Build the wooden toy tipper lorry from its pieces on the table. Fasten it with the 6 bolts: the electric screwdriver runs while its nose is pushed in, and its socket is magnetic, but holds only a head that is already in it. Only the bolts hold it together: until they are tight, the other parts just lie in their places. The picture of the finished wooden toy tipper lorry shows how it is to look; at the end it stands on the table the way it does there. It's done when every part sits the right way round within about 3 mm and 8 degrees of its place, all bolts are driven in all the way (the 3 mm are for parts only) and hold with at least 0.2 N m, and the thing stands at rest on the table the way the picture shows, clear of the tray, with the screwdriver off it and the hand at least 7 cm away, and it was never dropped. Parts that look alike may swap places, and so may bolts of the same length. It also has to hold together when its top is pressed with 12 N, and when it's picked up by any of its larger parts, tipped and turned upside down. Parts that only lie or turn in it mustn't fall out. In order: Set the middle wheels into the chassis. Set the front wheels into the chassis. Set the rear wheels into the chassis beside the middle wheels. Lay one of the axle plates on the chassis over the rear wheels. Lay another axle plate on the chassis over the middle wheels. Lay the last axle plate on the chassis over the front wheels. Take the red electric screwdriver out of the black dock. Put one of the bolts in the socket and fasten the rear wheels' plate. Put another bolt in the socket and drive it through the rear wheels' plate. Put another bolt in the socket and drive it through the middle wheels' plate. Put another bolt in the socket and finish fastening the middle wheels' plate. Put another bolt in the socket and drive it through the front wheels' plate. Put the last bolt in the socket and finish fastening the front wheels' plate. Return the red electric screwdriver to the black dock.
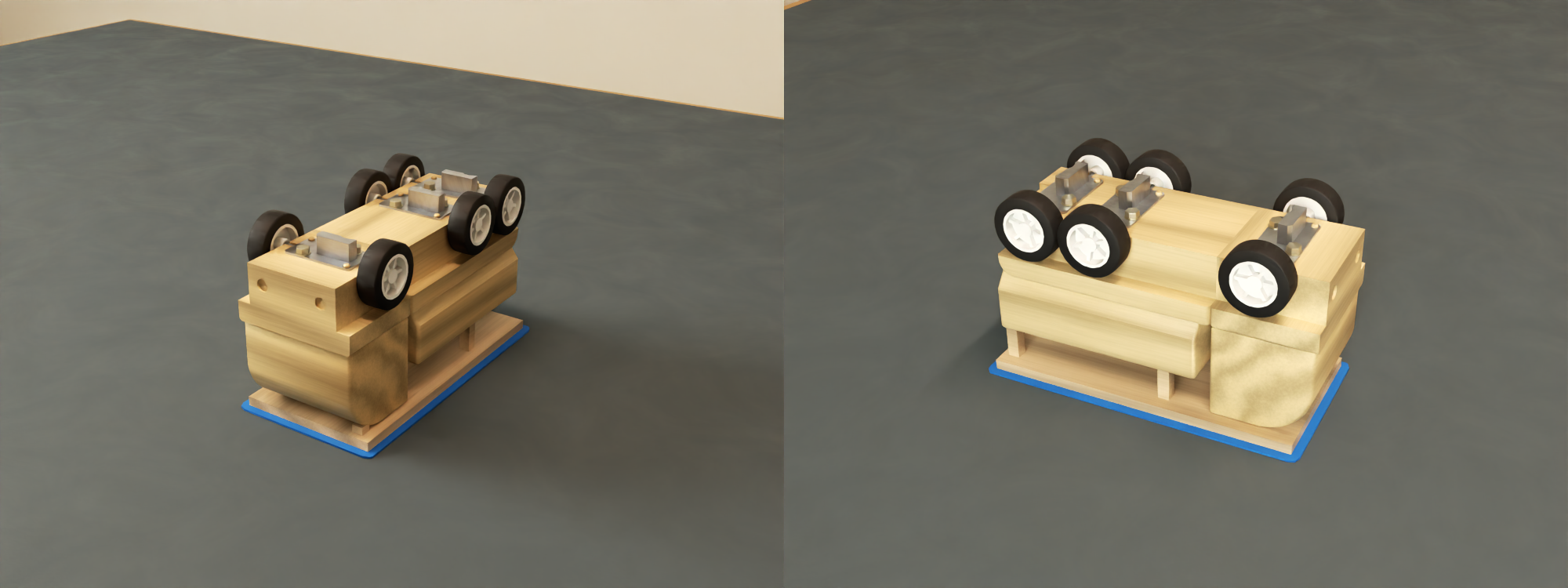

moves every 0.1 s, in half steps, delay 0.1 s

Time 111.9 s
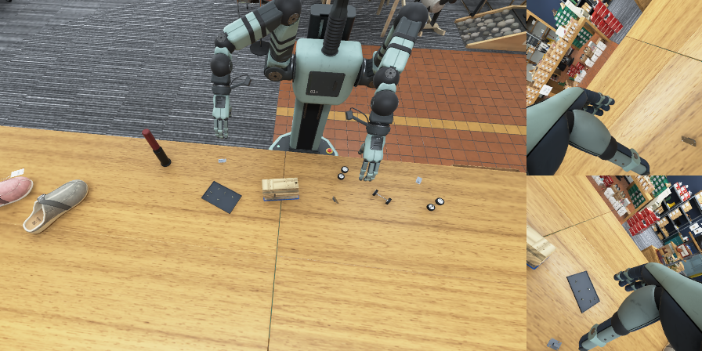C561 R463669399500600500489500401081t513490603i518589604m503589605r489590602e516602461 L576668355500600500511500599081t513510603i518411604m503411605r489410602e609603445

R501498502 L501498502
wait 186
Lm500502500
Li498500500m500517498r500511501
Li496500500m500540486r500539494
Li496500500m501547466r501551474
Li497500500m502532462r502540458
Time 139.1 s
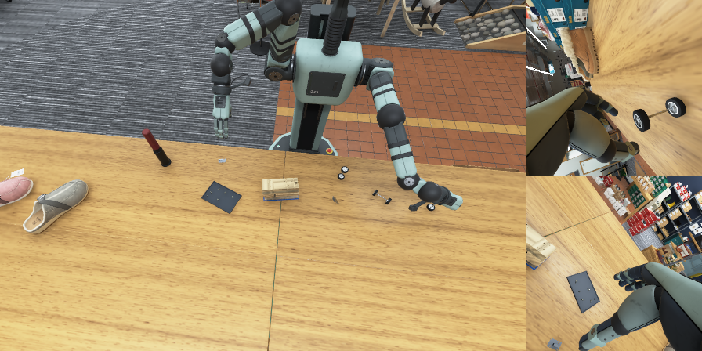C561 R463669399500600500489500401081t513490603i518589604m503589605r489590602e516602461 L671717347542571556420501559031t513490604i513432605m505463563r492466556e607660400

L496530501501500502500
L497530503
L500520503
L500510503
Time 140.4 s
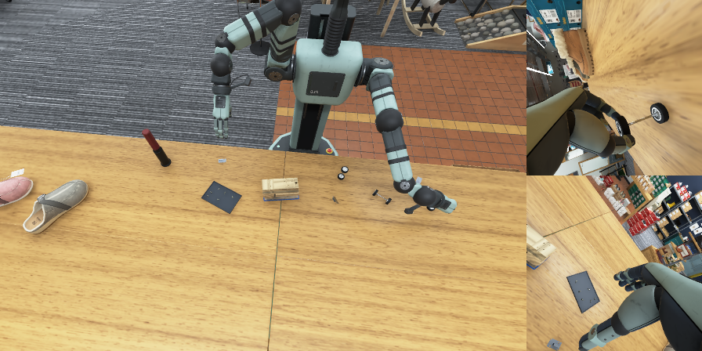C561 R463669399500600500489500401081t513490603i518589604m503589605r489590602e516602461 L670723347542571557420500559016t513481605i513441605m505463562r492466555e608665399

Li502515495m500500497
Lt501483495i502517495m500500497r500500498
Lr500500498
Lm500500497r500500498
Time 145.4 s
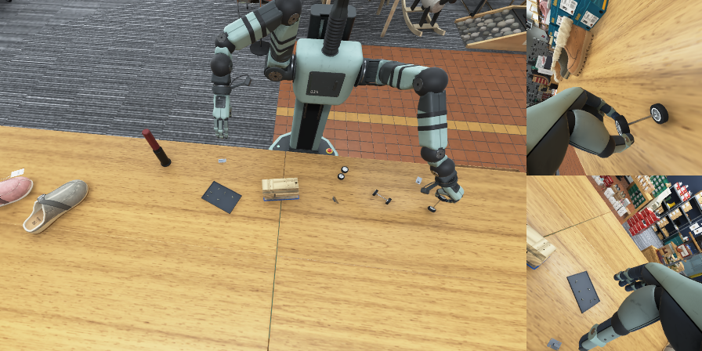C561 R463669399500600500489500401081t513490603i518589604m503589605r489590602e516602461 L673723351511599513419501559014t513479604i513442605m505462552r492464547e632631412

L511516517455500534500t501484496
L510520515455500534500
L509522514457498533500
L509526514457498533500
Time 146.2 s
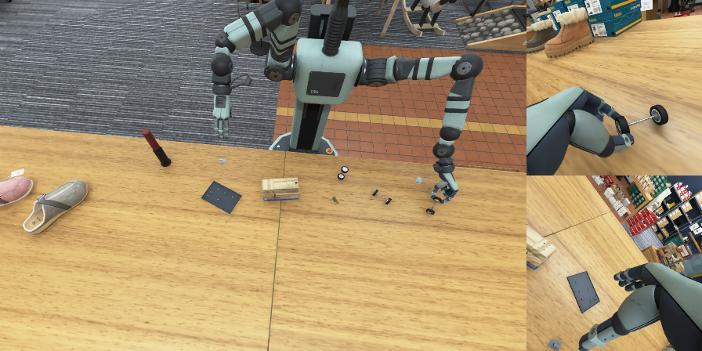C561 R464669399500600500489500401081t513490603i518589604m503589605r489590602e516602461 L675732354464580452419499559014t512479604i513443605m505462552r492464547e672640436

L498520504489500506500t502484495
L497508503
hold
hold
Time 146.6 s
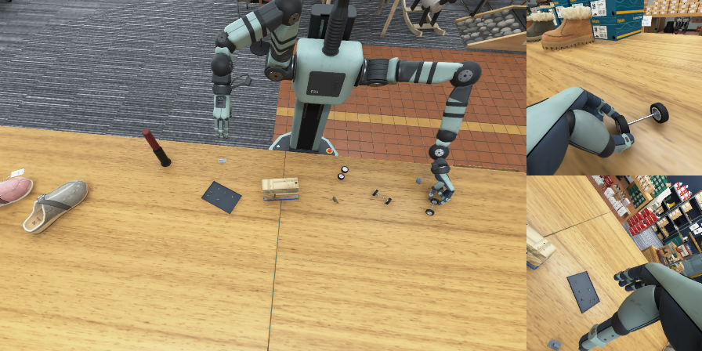C561 R464669399500600500489500401081t513490603i518589604m503589605r489590602e515602461 L676736354459571443419500558014t513479604i513443605m505462552r492464547e677648438

hold
hold
hold
hold
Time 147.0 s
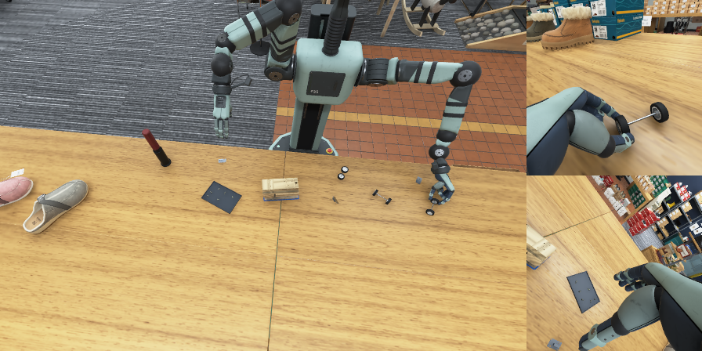C561 R464669399500600500489500401081t513490603i518589604m503589605r489590602e516602461 L676737354459571443419500559014t513479604i513443605m505462552r492464547e677648438

hold
hold
hold
hold
hold
hold
hold
hold
hold
hold
Lt500484496
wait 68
Lt500490498i501510498
Lt500498500i500502500
Lt500501500i500499500
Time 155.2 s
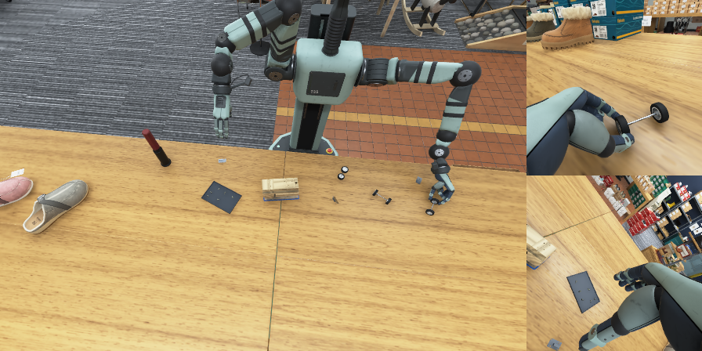C561 R464669399500600500489500401081t513490603i518589604m503589605r489590602e516602461 L676736354459571443419500559014t513479604i513442605m505462552r492464547e677648438

hold
Lt500501500i500499500
L498500501t500501500
Lt500504500i500496500
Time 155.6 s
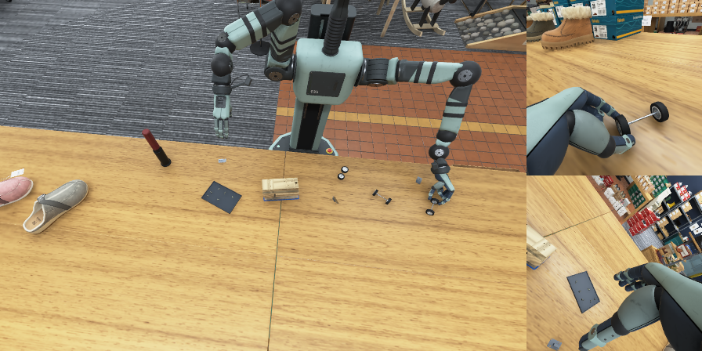C561 R464669399500600500489500401081t513490603i518589604m503589605r489590602e516602461 L676737354458571443419499559017t513481605i513440605m505462552r492464547e677648438

Lt499509500i500492500m500501504r500501503
Lm500502506r500502505
Lt500505500i500496500m500502506r500502505
Lt500501500m500500505r500501505
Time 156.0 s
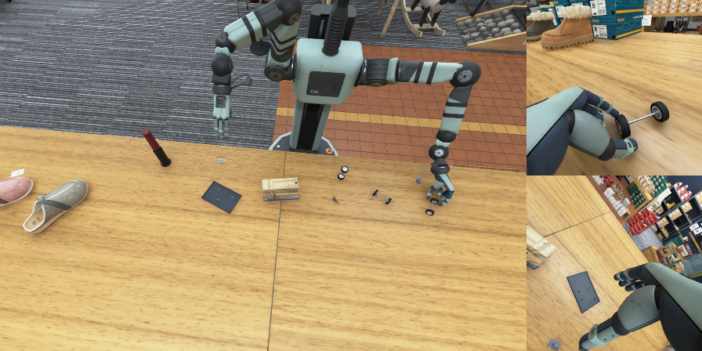C561 R464669399500600500489500401081t513490603i518589604m503589605r489590602e516602461 L676737354459571443419499559027t512488605i513434605m505463556r492465550e677648438

Lm500500504
hold
Lm500500502r500500501
L498490501
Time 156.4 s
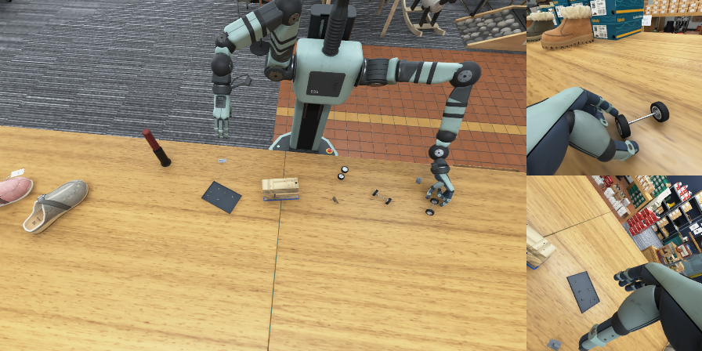C561 R464669399500600500489500401081t513490603i518589604m503589605r489590602e516602461 L676737354459571443419499559028t512489605i513433605m505464561r492466555e677648438

L497470500502500499500
L498458494508502491500t500503500i500497500
L496464483518504475500t500506500i500494500
L496478473528506464500t500509500i500491500
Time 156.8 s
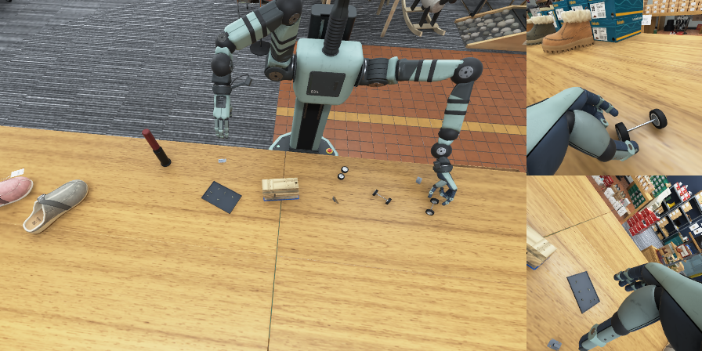C561 R464669399500600500489500401081t513490603i518589604m503589605r489590602e516602461 L676732353460574445419500559029t512489605i513432605m505464562r492467555e675643438

L496484467532508461500t500511500i500490500
L499488467534508459500t500511500i500489500
L498490468534508459500t500511499i500490499
L497492471534508462500t500509498i500492498
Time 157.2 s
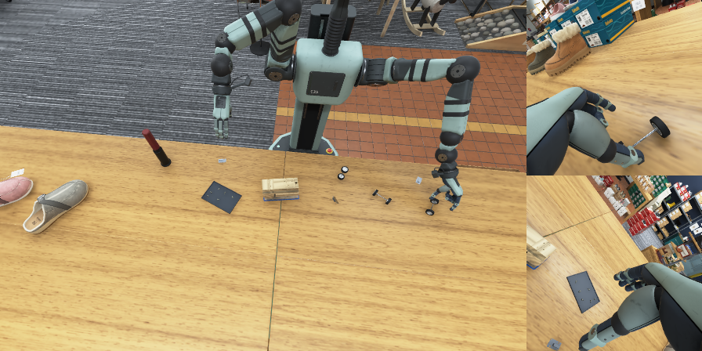C561 R464669398500600500489500401081t513490603i518589604m503589605r489590602e516602461 L676729347481592466424508564048t512502605i513419606m505464562r492467555e660634426

L496490470534508462500
L495492468537510463500
L495494468537510463500
L496494467536508465500
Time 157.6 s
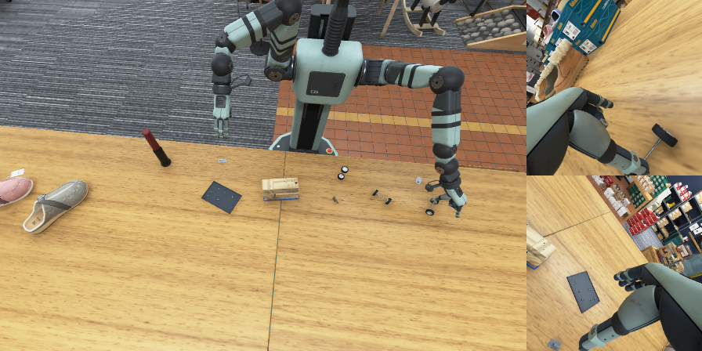C561 R464669399500600500489500401081t513490603i518589604m503589605r489590602e516602461 L677728341507599492431510572060t512510603i513413605m505464562r492467555e642635414

L498492468536508465500
L497496471534508469500
L497506477528506474500
L499512486519504482500
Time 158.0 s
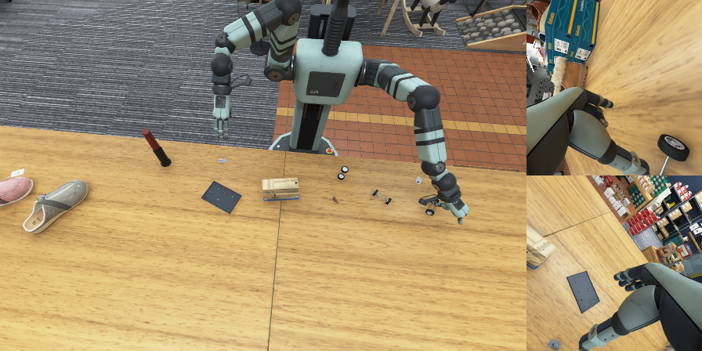C561 R463669399500600500489500401081t513490603i518589604m503589605r489590602e516602461 L677727335531593518438506578060t512511603i513413604m505464562r492467555e627646404

L499508496
hold
L500496503500500500500
hold
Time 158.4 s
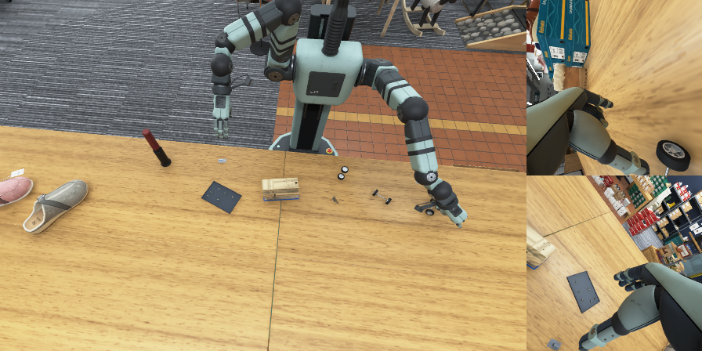C561 R463669399500600500489500401081t513490603i518589604m503589605r489590602e516602461 L677729333538589525439504580060t512511603i513413604m505464562r492467555e623653401

hold
L501500502
R500500503
hold
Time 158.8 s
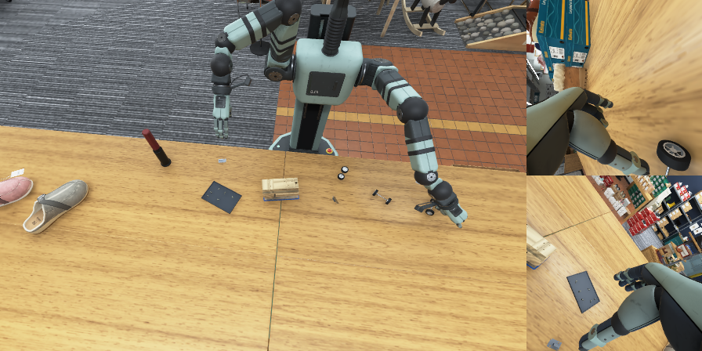C561 R463669399500600500489500401081t513490603i518589604m503589605r489590602e516602461 L677729333538589525440503580060t512511603i513413604m505464562r492467555e623653401

hold
hold
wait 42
L503496507500508503500
L515494516498528510500
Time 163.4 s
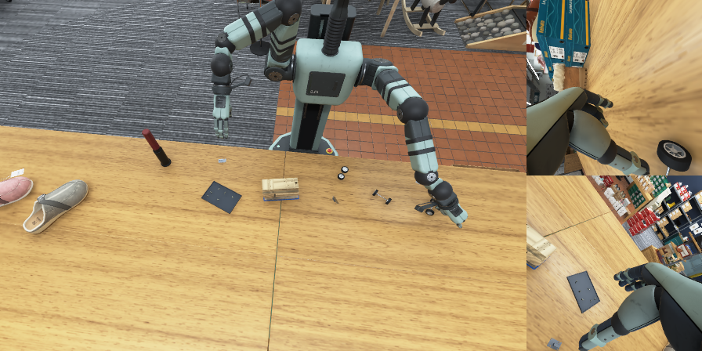C561 R463669399500600500489500401081t513490603i518589604m503589605r489590602e516602461 L677729333538589525440503580060t512511603i513412604m505464562r492467555e623654401

L525492524497544515500
L527490530495550517500
L526492528494552515500
L524494527493554513500
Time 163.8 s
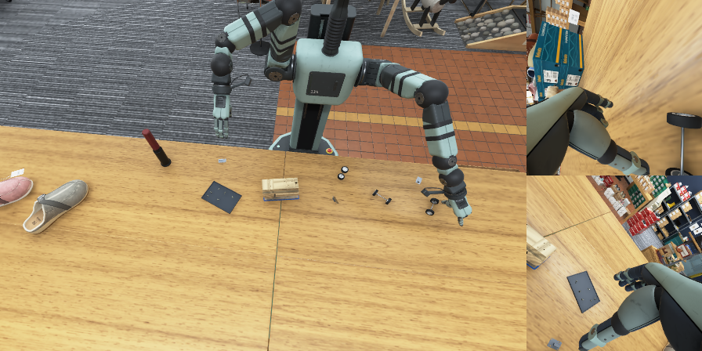C561 R464669399500600500489500401081t513490603i518589604m503589605r489590602e516602461 L682728337535593511468501595060t512511603i513412604m505464562r492467555e634641407

L524494527493554511500
L526492528492556509500
L528492529491556505500
L528494529491554502500
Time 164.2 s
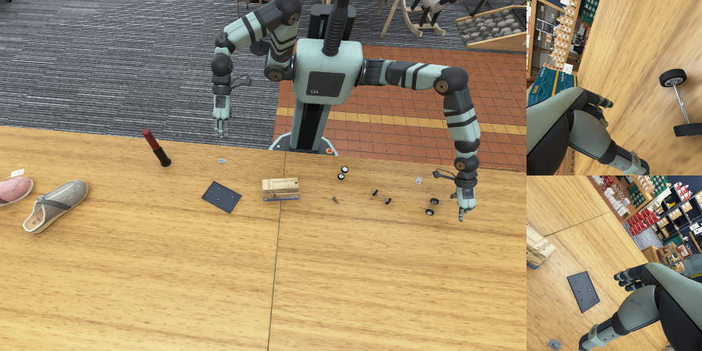C561 R464669399500600500489500401081t513490603i518589604m503589605r489590602e516602461 L687727342529595493508505600060t512511603i513412604m505464562r492467555e650636417

L526496525490552500500
L519504520492542499500
L513510516494528499500
L505506509497514500500
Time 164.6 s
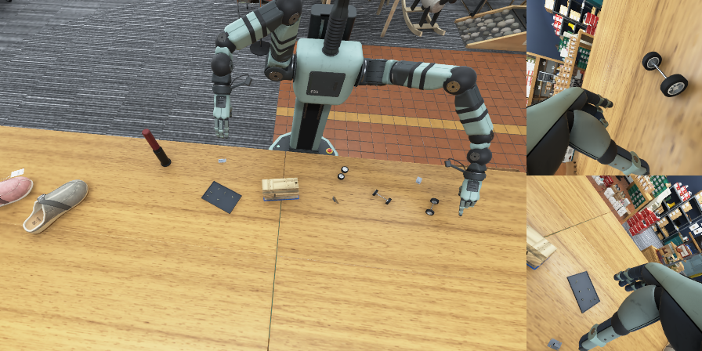C561 R464669399500600500489500401081t513490603i518589604m503589605r489590602e516602461 L692727346524594478541511591060t512511603i513412604m505464562r492467555e662641423

hold
hold
hold
hold
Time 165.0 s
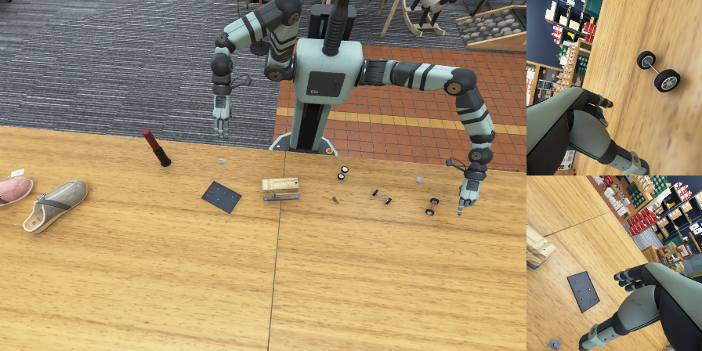C561 R464669399500600500489500401081t513490603i518589604m503589605r489590602e515602461 L692728346523594476545511589060t512511603i513412604m505464562r492467555e664643424

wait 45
L491496502501502502500
L474496503511506507500
L456494503517510512500
L438492504521514516500
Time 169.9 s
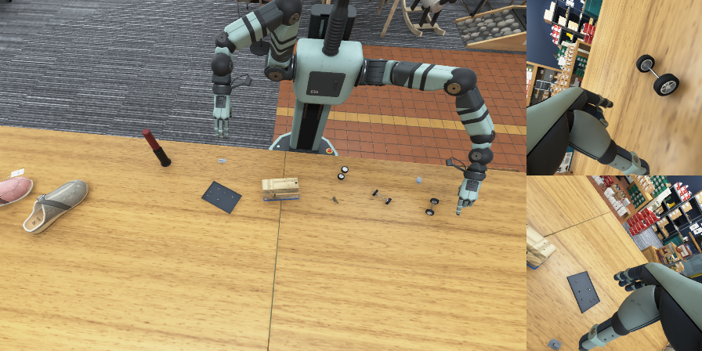C561 R464669399500600500489500401081t513490603i518589604m503589605r489590602e516602461 L690728347521596479546510588060t512511603i513412604m505464562r492467555e664643423

L430492503525516521500
L430496503526516520500
L440508505522514518500
L463526505512510511500
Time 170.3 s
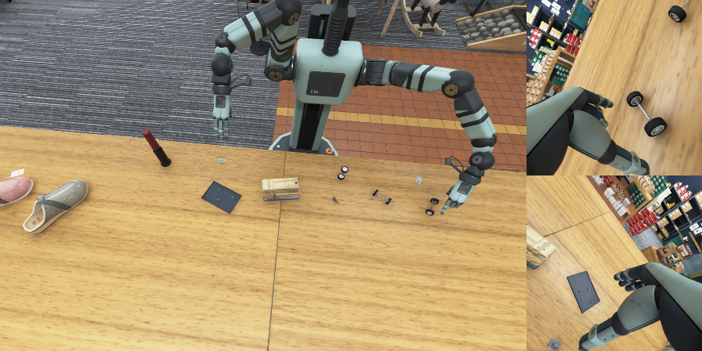C561 R464669399500600500489500401081t513490603i518589604m503589605r489590602e516602461 L676727347506600495555501584060t512511603i513412604m505464562r492467555e661644421

L484538503504504505500
L496536501
L500524503
L500510503
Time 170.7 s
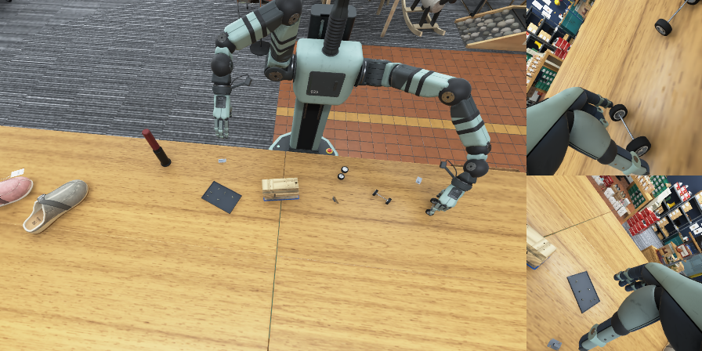C561 R464669399500600500489500401081t513490603i518589604m503589605r489590602e516602461 L671734347500600501558499581060t512511603i513412604m505464562r492467555e662650418

hold
hold
Lt500496501i500501500
Lt500490502i500504501
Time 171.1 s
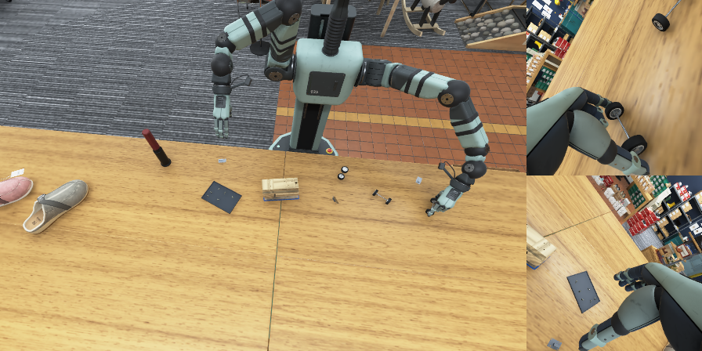C561 R464669399500600500489500401081t513490603i518589604m503589605r489590602e516602461 L671736347500600500558500581060t512511603i513412604m505464562r492467555e662651418

Li500507501
Lt500493501i500501500
Li500501500
Lt500488502i500508502m500500498r500499498
Lt501481502i501515502m500500497r500500497
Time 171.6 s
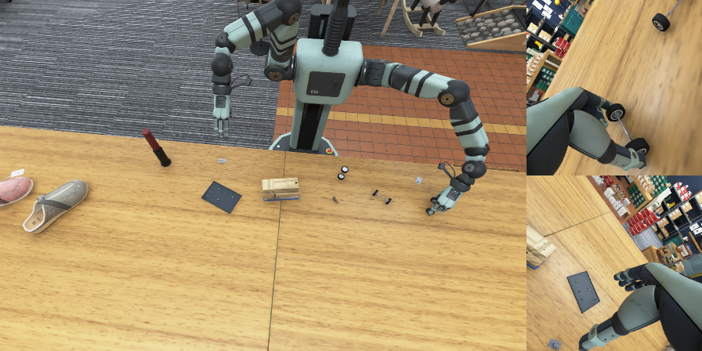C561 R464669399500600500489500401081t513490603i518589604m503589605r489590602e516602461 L671736347500600500558500581050t512504604i513419606m505464562r492467555e662651418

Li500515502
Lt501482501m500500497r500500498
Lr500500498
Lm500500497r500500498
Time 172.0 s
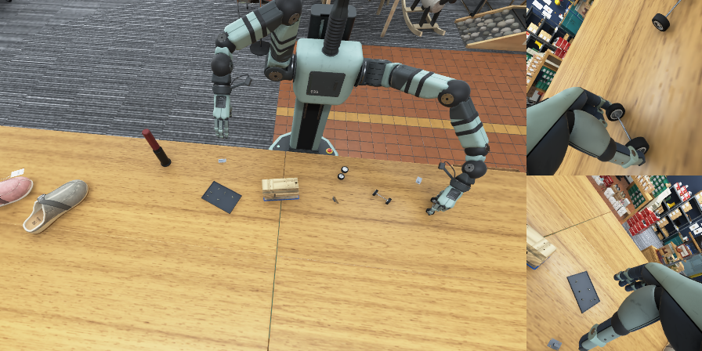C561 R464669399500600500489500401081t513490603i518589604m503589605r489590602e516602461 L671736347500600500558500581047t513501605i512420606m505464559r492466552e662651418

Lr500500498
Lm500500497r500500498
Lt500484501r500499498
Lm500500498r500499498
Lm500499498
Lr500499499
Lt500483501
Lr500499499
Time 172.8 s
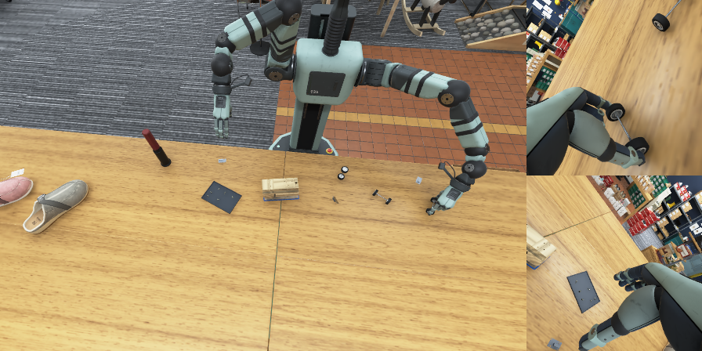C561 R464669399500600500489500401081t513490603i518589604m503589605r489590602e516602461 L671736347500600500558500581047t512501605i512420606m505463553r492465547e662651418

Li501514502
hold
hold
hold
hold
Lt501483501
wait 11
Lt502483501
hold
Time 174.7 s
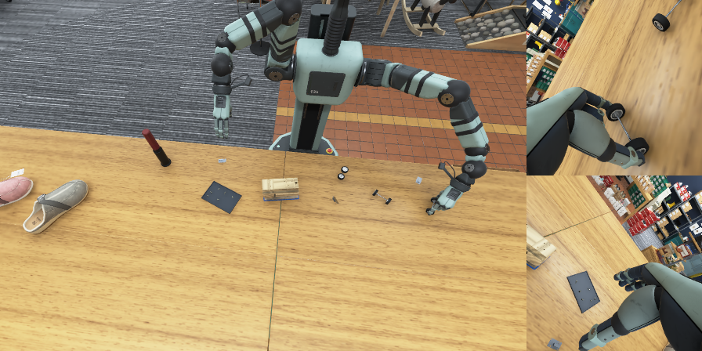C561 R464669399500600500489500401081t513490603i518589604m503589605r489590602e516602461 L671736347500600500558500581048t512501605i513420607m505463553r492464547e662651418

hold
Lt501483501
hold
hold
hold
hold
Lt500483501
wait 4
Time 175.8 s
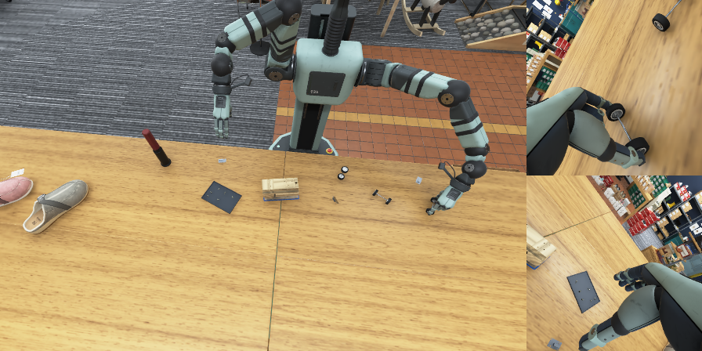C561 R464669399500600500489500401081t513490603i518589604m503589605r489590602e516602461 L671736347500600500558500581048t513501605i513420607m505463553r492464547e662651418

Lt501483501
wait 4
L500496503
L497478503
L493456501
L473440499500494500500
L449438498500488500500
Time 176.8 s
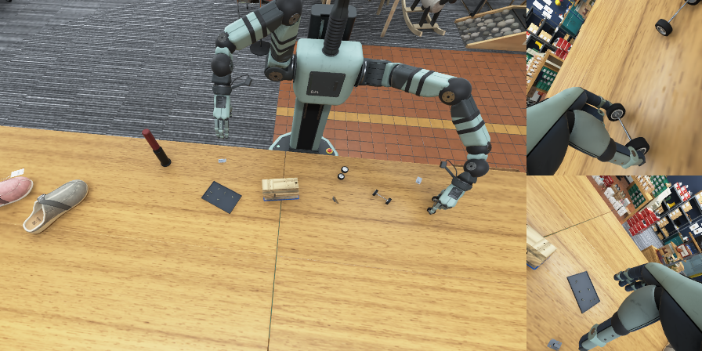C561 R464669399500600500489500401081t513490603i518589604m503589605r489590602e516602461 L671731347500600500558500581048t513501605i513420607m505463553r492464547e661648419

L426450491500482500500
L413466488500480500500e446444497
L407474488500478500500
L406474489500478500500
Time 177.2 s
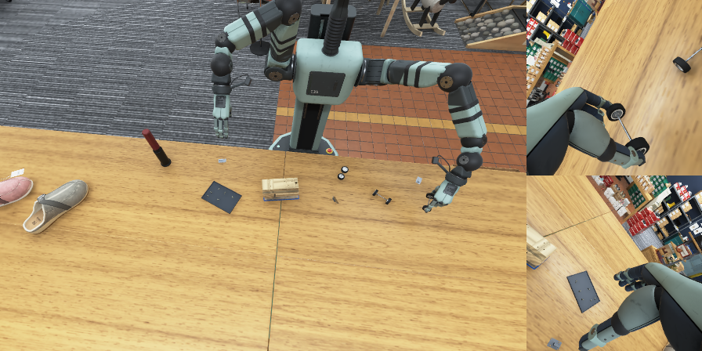C561 R463669399500600500489500401081t513490603i518589604m503589605r489590602e516602461 L656721345500600500548500588048t513501605i513420607m505463553r492464547e652634420

L404476490500478500500
L405476487500478500500
L403474489500476500500
L403472489500478500500
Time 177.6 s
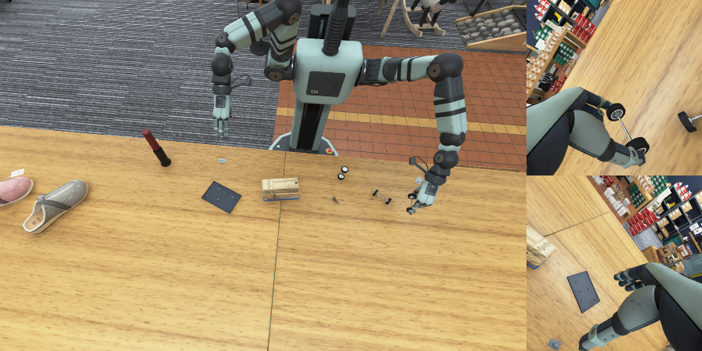C561 R464669399500600500489500401081t513490603i518589604m503589605r489590602e516602461 L636716342500600500533500595047t513501605i513420607m505463553r492464547e637625419

L406474489499478498500
L406474489499478498500
L406476489500478500500
L407476490500478500500
